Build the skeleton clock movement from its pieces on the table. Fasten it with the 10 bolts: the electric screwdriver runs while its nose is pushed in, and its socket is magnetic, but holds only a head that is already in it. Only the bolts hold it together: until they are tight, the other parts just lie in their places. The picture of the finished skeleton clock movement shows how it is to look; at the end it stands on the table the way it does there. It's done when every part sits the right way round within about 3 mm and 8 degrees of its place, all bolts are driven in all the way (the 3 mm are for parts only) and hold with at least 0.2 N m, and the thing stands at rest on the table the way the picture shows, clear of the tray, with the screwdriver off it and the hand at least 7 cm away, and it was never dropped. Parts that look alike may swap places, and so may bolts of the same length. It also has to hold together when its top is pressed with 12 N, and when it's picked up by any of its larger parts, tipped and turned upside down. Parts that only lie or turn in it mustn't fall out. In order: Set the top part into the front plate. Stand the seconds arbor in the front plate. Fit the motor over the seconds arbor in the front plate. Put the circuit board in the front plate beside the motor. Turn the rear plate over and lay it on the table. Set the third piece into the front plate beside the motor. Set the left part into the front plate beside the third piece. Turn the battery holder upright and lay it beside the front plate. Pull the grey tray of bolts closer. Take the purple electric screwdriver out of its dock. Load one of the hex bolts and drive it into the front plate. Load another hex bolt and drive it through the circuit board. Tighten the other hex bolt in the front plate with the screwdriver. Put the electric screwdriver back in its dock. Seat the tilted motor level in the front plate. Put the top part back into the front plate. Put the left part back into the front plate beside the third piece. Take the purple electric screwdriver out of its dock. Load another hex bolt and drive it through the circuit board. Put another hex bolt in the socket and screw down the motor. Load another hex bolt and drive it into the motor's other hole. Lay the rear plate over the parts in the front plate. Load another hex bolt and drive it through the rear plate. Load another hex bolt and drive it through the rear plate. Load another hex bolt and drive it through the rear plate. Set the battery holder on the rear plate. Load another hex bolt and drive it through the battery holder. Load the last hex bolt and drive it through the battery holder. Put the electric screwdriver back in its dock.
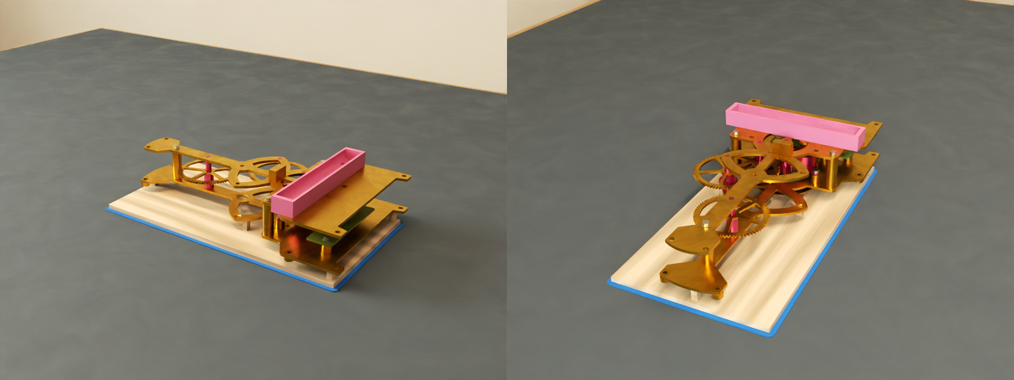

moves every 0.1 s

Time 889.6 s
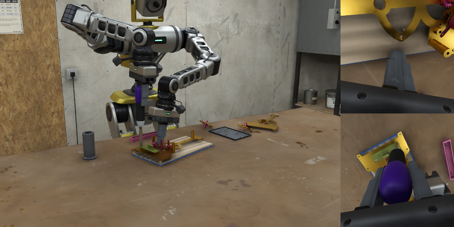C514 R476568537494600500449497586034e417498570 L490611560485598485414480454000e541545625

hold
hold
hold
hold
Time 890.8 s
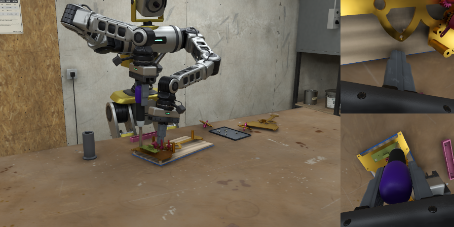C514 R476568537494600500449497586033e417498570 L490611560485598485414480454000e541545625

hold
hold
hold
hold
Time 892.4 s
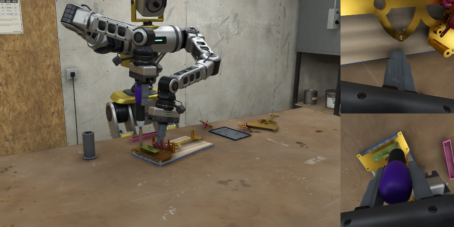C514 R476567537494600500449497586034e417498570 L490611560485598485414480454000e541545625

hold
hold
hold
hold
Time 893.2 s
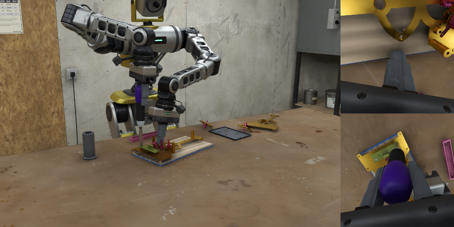C514 R476567537494600500449497586034e417498570 L490611560485598485414480454000e541545625

hold
hold
hold
R501500499500500500500
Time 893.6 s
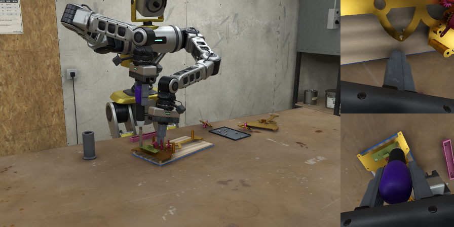C514 R476567537494600500449497586034e417498570 L490611560485598485414480454000e541545625

R502499499500500501500
R502497499
R501495499
R501493500
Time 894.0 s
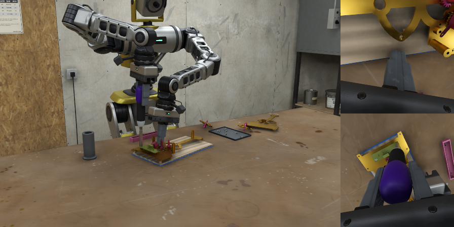C514 R476567537493600501449496586034e418498570 L490611560485598485414480454000e541545625

R502491500
hold
hold
hold
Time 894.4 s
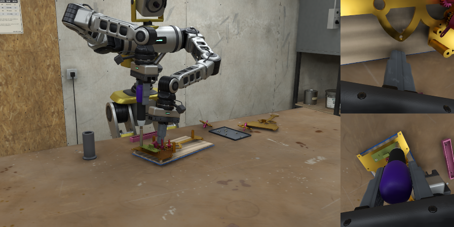C514 R477567537493600499449497586034e418497570 L490610560485598485414480453000e541544625

hold
hold
hold
hold
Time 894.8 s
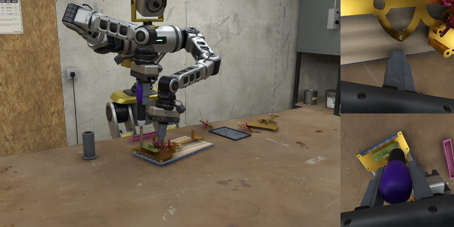C514 R477567537493600500449497586034e418497570 L490610560485598485414480453000e541544625

hold
hold
hold
hold
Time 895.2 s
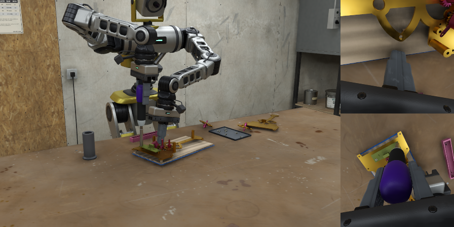C514 R477567537493600500449497586034e418497570 L490610560485598485414480453000e541544625

hold
hold
hold
hold
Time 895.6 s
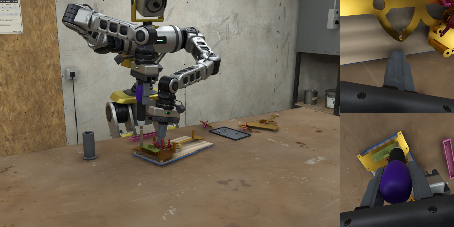C514 R477567537493600500449497586034e418497570 L490610560485598485414480454000e541544625

hold
hold
hold
hold
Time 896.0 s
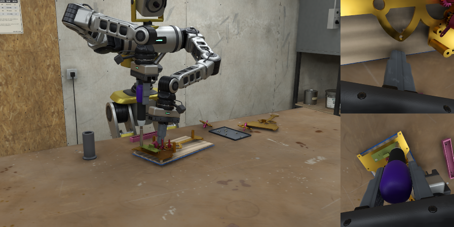C514 R477566537493600500449497586034e418497570 L490610560485598485414480454000e541544625

hold
R500495500
hold
hold
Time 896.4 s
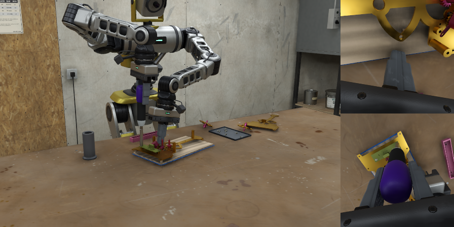C514 R477566537493600500449497586034e418497570 L490610560485598485414480454000e541544625

hold
hold
hold
hold
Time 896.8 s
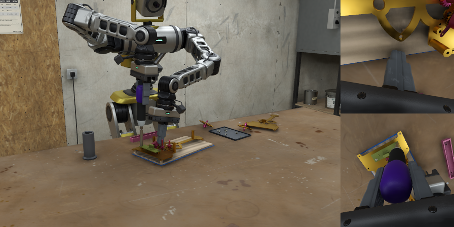C514 R477567537493600500449497586034e418497570 L490610560485598485414480454000e541544625

hold
hold
hold
hold
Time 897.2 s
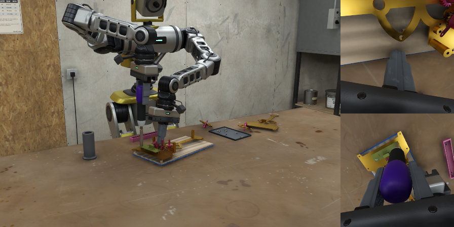C514 R477567537494600499449497586034e418497570 L490611560485598485414480454000e541544625

hold
hold
hold
hold
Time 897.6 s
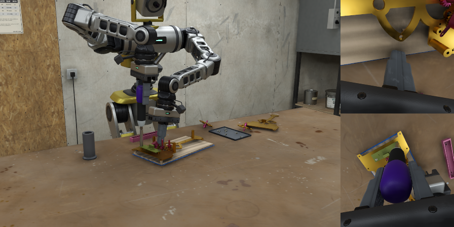C514 R477567537493600500449497586034e418497570 L490611560485598485414480454000e541545625

hold
hold
hold
hold
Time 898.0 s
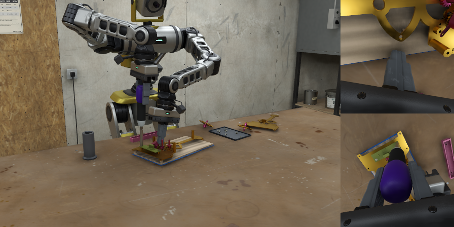C514 R477566537493600500449497586034e418497570 L490611560485598485414480454000e541545625

hold
hold
hold
hold
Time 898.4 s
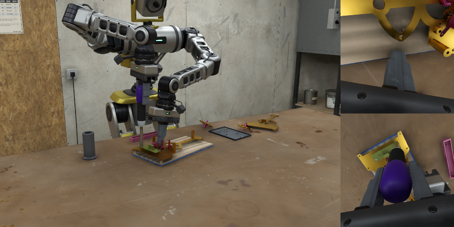C514 R477566537493600500449497586034e418497570 L490611560485598485414480454000e541545625

hold
hold
hold
hold
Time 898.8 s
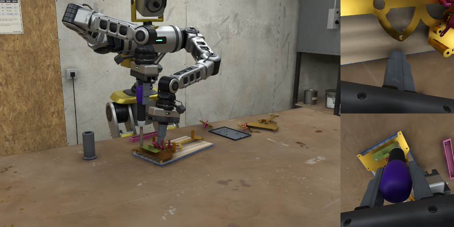C514 R477566537493600500449497586034e418497570 L490611560485598485414480454000e541545625

L502507501
L502508501
L502509500
R500494500 L502510500
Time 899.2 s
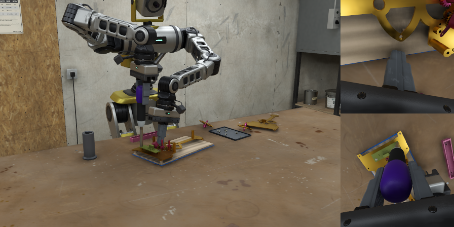C514 R477567537494600500449497586034e418497570 L490611560485598485414480454000e541545625

L502511500
L502512500
hold
hold
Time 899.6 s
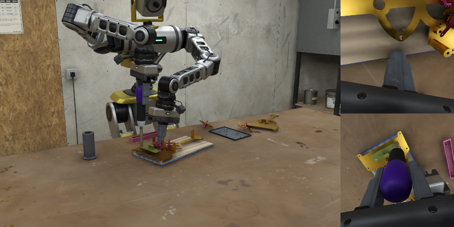C514 R477566537494600500449497586034e418497570 L490611560485598485414480453000e541545625

hold
hold
hold
hold
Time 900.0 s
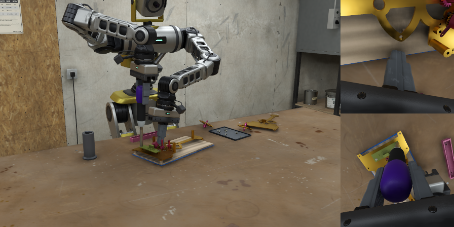C514 R477566537494600500449497586034e418497570 L490611560485598485414480453000e541545625

hold
hold
hold
hold
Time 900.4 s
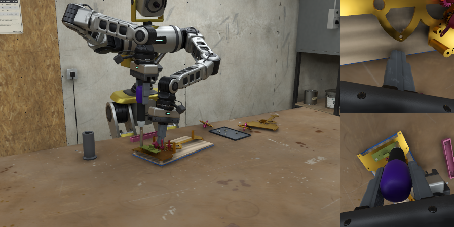C514 R477566537494600500449497586034e418497570 L490611560485598485414480453000e541545625

hold
hold
hold
hold
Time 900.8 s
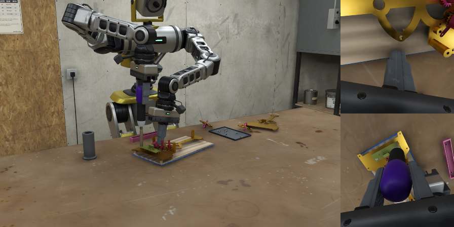C514 R477566537494600500449497586034e418497570 L490611560485598485414480453000e541545625

hold
hold
R501496499501500501500
R502497497502500501500
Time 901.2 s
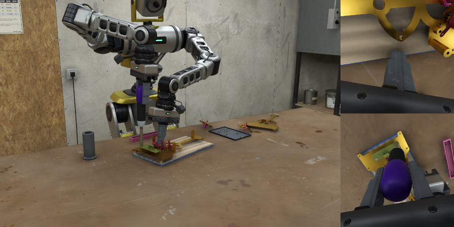C514 R477566537493600500449497586034e418497570 L490611560485598485414480453000e541545625

R502498497502500501500
R502499497502500501500
hold
R502499497502500501500
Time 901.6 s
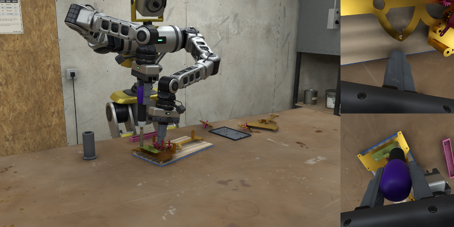C514 R477566536492600502449494586034e420498570 L490611560486598485414480454000e541545625

hold
hold
hold
hold
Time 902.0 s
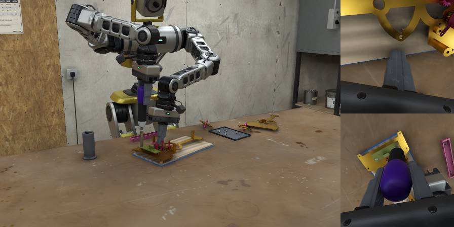C514 R478566536491600502449494586034e421498570 L490611560486598485414480454000e541545625

hold
hold
hold
hold
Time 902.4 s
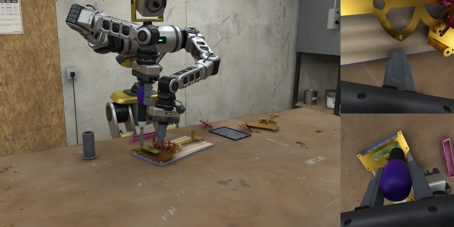C514 R478566536491600502449493586034e421498570 L490611560486598485414480454000e541545625

hold
hold
hold
hold
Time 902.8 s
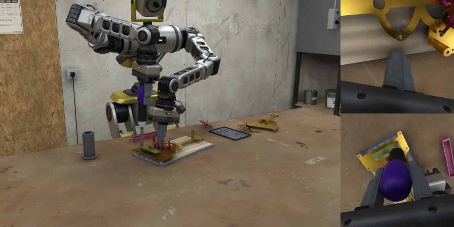C514 R478566536491600502449494586034e421498570 L490611560486598485414480454000e541545625

hold
hold
hold
R500500498
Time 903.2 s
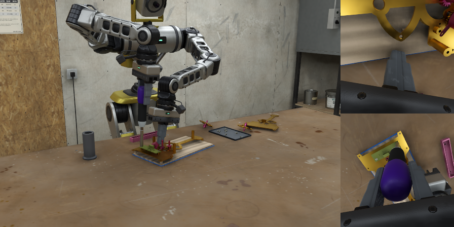C514 R478566536491600502449493586034e421498570 L490611560486598485414480454000e541545625

hold
hold
hold
R502500496502500501500
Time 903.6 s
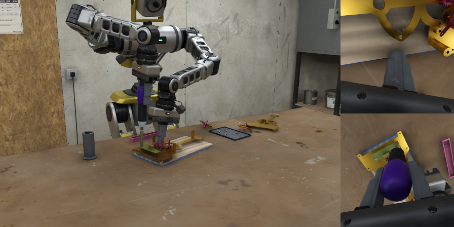C514 R478566536491600502449493586034e421498570 L490611560485598485414480454000e541545625

R503500496503500502500
R502500496
R502500496502500501500
R502500496503500501500
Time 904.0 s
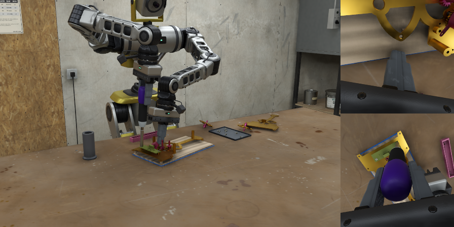C514 R478566535490599504449492586034e424498569 L490611560486598484414480454000e541545625

R502500496
hold
hold
hold
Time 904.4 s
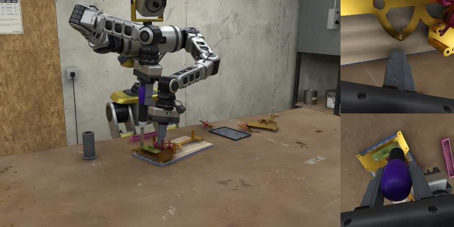C514 R479566535489599504449491586034e424499569 L490611560486598484414480453000e541545625

hold
hold
hold
hold
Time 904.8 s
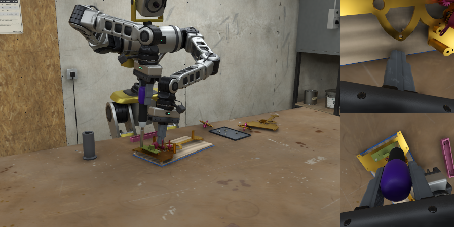C514 R479566535489599504449491586034e424499569 L490611560486598484414480453000e541545625

hold
hold
hold
hold
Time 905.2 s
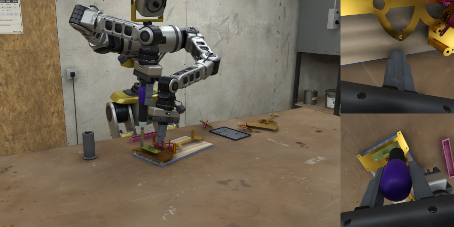C514 R479566535489599504449491586034e424499569 L490611560486598484414480453000e541545625

hold
hold
hold
R502500497502500501500
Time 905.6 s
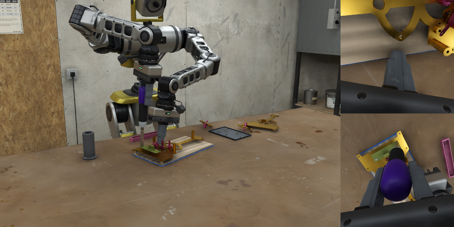C514 R479566535489599504449491586034e424499569 L490611560486598484414480454000e541545625

hold
hold
hold
R501501497
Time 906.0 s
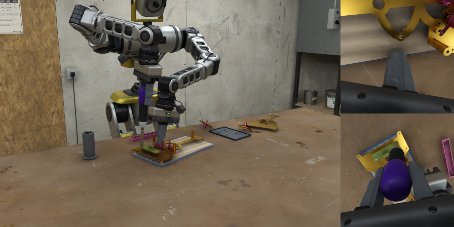C514 R479566535489599504449491586034e424499569 L490611560486598484414480453000e541545625

R502500496503500501500
R502501495504500502500
R503501495504500502500
R503501495504500502500
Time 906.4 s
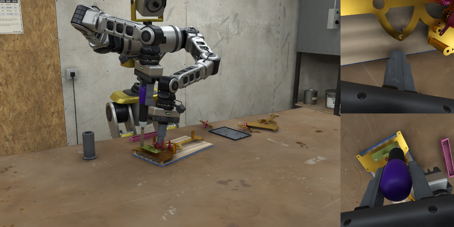C514 R479566535488599505449489585034e426499569 L490610560486598484414479454000e541545625

R503502495504500502500
R503502495504500502500
R503502495
hold
